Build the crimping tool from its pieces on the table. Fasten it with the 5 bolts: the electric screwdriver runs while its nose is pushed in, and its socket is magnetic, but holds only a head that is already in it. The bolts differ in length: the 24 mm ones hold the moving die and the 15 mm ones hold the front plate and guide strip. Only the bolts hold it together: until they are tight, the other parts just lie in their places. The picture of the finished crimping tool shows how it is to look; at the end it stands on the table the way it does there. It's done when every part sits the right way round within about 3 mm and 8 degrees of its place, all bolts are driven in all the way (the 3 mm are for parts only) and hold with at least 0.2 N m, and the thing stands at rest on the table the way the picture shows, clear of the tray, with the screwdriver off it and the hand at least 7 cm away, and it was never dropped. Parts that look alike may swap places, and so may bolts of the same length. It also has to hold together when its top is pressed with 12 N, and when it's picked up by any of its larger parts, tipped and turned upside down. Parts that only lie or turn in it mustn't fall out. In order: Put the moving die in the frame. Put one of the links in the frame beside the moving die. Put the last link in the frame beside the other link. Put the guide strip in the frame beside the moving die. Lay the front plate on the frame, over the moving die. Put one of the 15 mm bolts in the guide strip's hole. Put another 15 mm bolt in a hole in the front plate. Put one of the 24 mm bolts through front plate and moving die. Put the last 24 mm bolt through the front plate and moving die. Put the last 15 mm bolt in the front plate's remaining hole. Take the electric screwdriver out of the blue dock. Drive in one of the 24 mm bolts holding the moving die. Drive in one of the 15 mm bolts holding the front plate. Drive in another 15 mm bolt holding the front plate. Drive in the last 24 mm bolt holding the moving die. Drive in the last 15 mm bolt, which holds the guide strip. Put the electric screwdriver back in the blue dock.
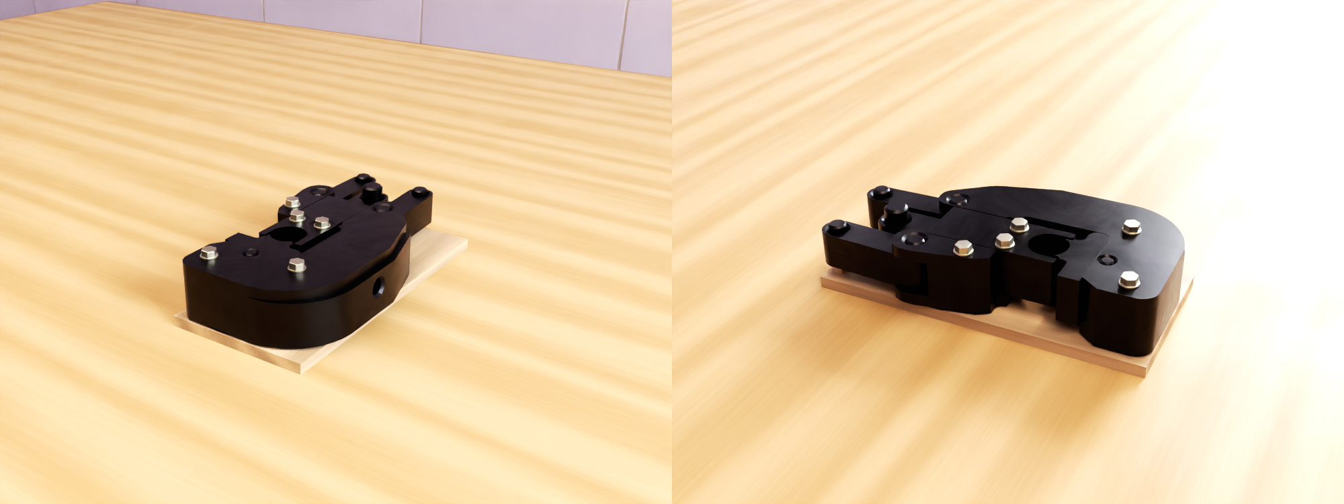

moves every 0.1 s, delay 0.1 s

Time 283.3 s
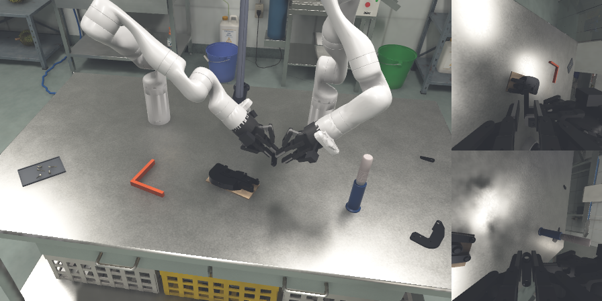C540 R541707494570570490570429492015e420608515 L549699485429570510431428509023e580584523

L506493499e500500501
hold
hold
L500501500
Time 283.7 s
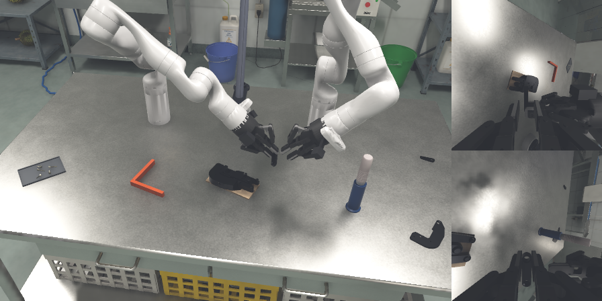C540 R541707494570570490570429492015e420608515 L551697485429569510431428509023e580584523

hold
hold
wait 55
L503497500
L507493499
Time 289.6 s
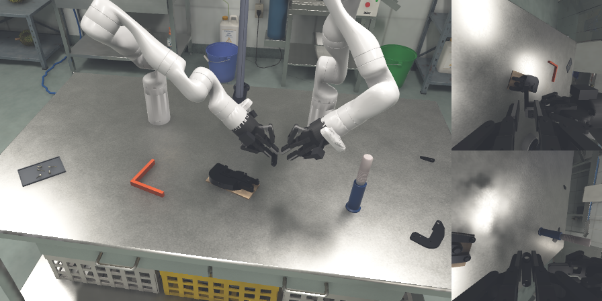C540 R541707494570570490570429492015e420608515 L551696485429569510431428509023e580584523

R499500500501501500500 L515486498500499500500
R499501500502503501500 L522480500501498499500
R499502500505505502500 L531474503503497497500
R499503501507507503500 L538471507505495495500
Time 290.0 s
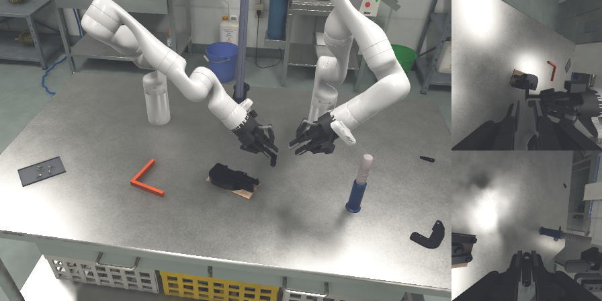C540 R541708494569572490570430486015e421607516 L560689485430571509430429506023e584581528

R497504500509510504500 L543471510506493494500
R498505501511512505500 L545473514507492492524
R497506500512514505500 L547477517508490491500
R497506501512514505500 L549479518508489491500e507492521
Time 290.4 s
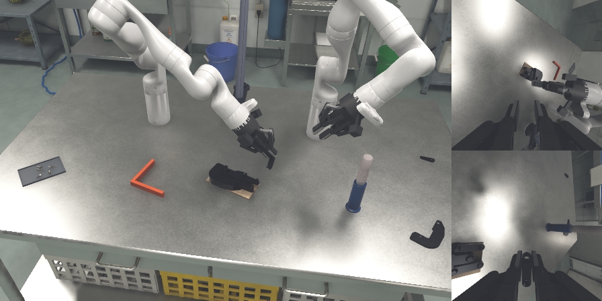C540 R540710495563577490570439464015e427603519 L578677491436577508423437490047e589576539

R497506500512514506500 L550483518508489490500
R497506501511514506500 L549486518508489490500
R497506501511515506500 L550490519508488490500
R497506501510515506500 L551494519507487490500
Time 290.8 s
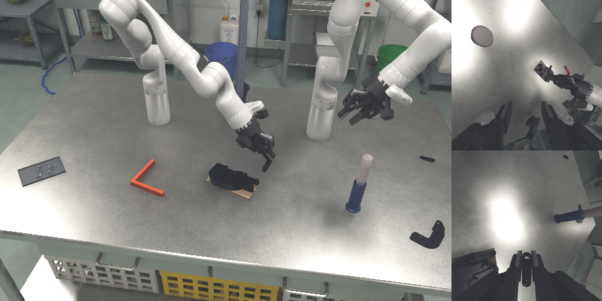C540 R538713496554584492565452441015e434599522 L599671498446584506419450470047e592573546

R497506500510515506500 L552499519507487490500
R497505500509515506500 L553502519506487490500
R496507501509516506500 L553507519506487490500e504502494
R497505501509516506500 L552510519506487490500
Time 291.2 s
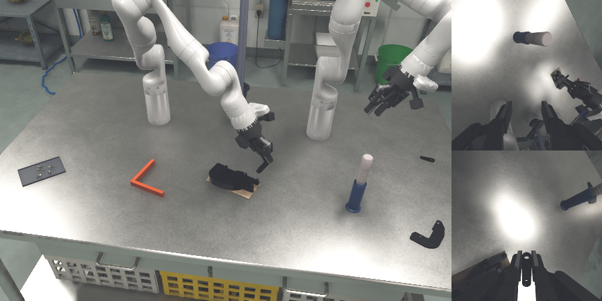C540 R537715496545589493553467422015e443596526 L620672506456590504421464451047e595573546

R497506501508516506500 L550515519505487490500
R497506500508516506500 L549519519504486490500
R497506501508517507500 L548523518504486490500e507507480
R497506500507517507500 L547525516504487491500
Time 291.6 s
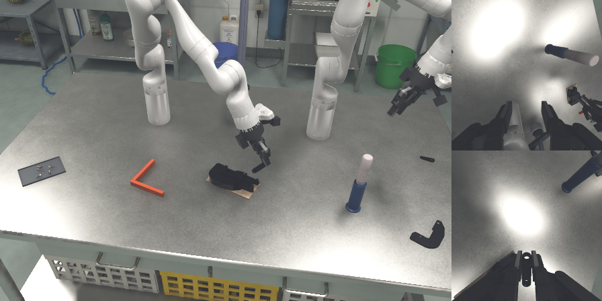C540 R536717497536593495534482408015e451595529 L641679514468595502429477434047e598575540

R498506501506516506500 L546528516503488491500
R497506501506517506500 L545530517502487491500
R496506501506517507500 L543532516502488491500
R497506501505517507500 L542534515501488492500
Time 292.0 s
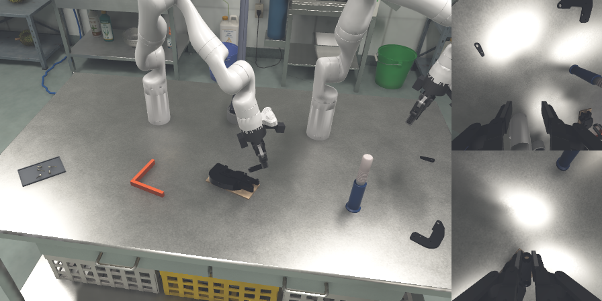C540 R535720498526597496512492401015e459595532 L659692521478598501440488421047e606580529

R497506501505517507500 L540536515501488492500e524517474
R497506501504517507500 L539537515500488492500
R496506500504518507500 L537539514500489492500
R497506500504518507500 L537539514500490493500
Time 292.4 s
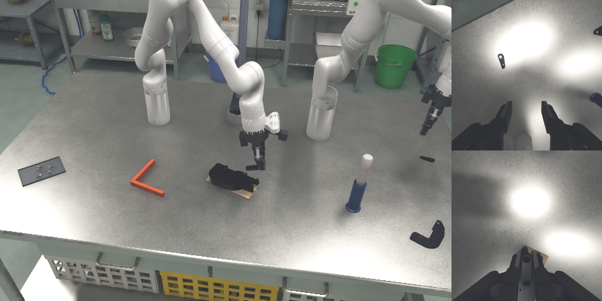C540 R534722498515599497487499401015e468596535 L676707527488599500453494412047e618587519

R497506501503517507500 L534540512500490493500
R498506501502517507500 L532540511499490493500e532523484
R497507501502517507500 L527537509499492494500
R497509500502516506500 L521532508499494496500
